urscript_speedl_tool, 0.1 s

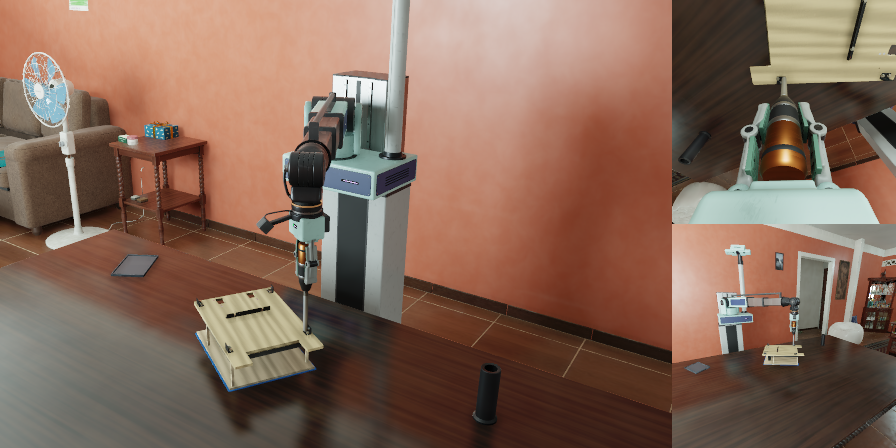R -49 567 1237, 0 100 0, -46 0 89, 34. Base. Camera 792, 1 35 94, 100 -3 0

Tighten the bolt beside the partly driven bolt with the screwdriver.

speedl(in_tool([0.000, 0.000, 0.000, 0.00, 0.00, 0.00]), a=5)
rq_move(255)
set_base([0.000, 0.000, 0.00])
